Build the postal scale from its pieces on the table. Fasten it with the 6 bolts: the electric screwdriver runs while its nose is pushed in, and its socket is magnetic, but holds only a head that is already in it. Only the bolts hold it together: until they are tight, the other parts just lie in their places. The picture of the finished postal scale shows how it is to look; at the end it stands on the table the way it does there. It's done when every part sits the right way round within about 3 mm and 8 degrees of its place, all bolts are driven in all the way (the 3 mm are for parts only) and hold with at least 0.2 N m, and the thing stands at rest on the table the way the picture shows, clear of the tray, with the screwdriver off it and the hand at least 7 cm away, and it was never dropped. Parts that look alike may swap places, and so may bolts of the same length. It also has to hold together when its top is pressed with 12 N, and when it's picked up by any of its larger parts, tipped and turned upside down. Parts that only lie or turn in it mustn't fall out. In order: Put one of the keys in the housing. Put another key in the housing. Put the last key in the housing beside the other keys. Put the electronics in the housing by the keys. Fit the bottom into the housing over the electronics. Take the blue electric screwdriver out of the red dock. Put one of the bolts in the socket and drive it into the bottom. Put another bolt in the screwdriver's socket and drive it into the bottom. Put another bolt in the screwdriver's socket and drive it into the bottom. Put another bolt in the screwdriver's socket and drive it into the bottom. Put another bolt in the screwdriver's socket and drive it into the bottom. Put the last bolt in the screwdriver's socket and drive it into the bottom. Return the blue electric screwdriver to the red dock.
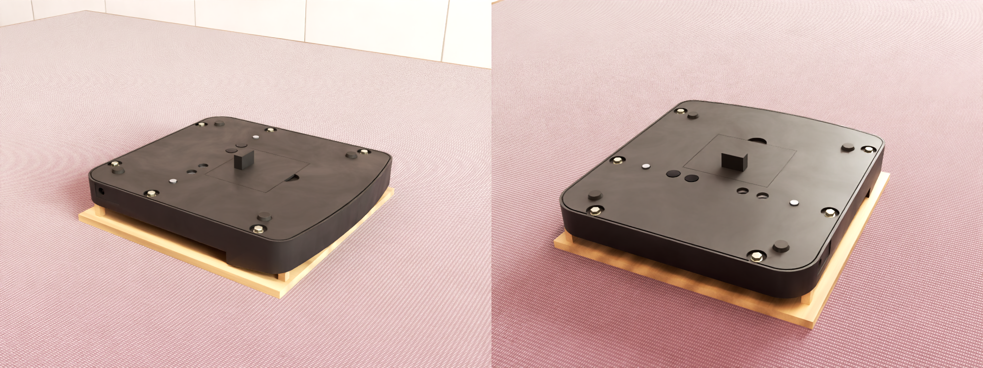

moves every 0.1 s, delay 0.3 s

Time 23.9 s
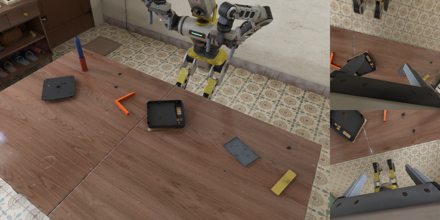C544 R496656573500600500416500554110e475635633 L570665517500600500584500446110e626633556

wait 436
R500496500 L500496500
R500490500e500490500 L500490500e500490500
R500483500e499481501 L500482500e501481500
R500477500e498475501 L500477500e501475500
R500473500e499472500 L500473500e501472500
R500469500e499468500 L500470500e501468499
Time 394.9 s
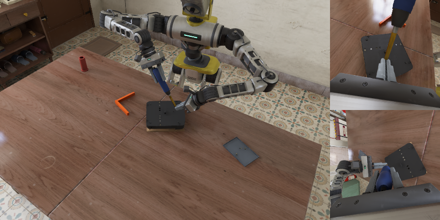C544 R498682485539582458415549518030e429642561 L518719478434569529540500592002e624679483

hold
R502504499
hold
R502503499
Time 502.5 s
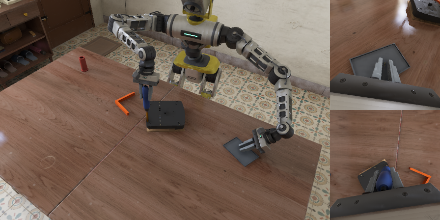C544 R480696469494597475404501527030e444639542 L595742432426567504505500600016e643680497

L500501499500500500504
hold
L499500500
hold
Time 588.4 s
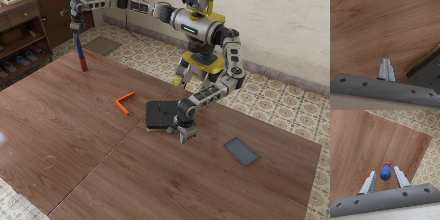C544 R367688597474597499498500600050e436646642 L525725427500600500452500588000e581667473

R500486500
hold
R500499500
hold
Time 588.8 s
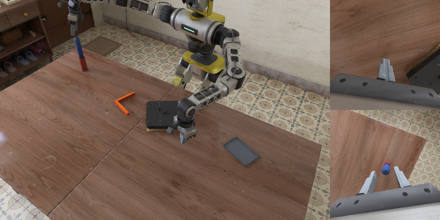C544 R367677597474597499498500600050e437643640 L525725427500600500452500588000e581667473

hold
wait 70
L500500500500500500540
L500500500500500500540
L500500500500500500537
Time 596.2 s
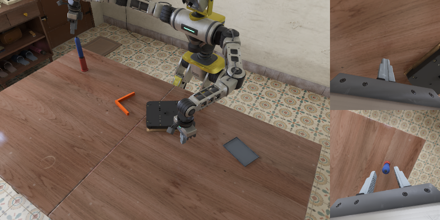C544 R367676597474597500498500600050e437643639 L525725427500600500452500588000e581667473

hold
hold
hold
hold
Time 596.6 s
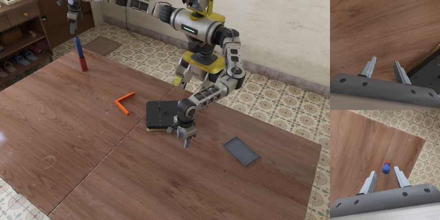C544 R367676597474597500498500600050e437643639 L525725427500600500452500588050e581667473

hold
hold
hold
hold
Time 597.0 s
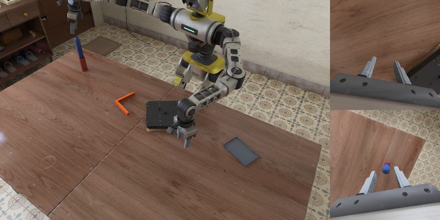C544 R367676597474597500498500600050e437643639 L525725427500600500452500588050e581667473

hold
hold
hold
hold
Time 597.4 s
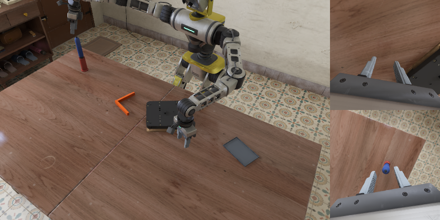C544 R367676597474597500498500600050e437643639 L525725427500600500452500588050e581667473

done
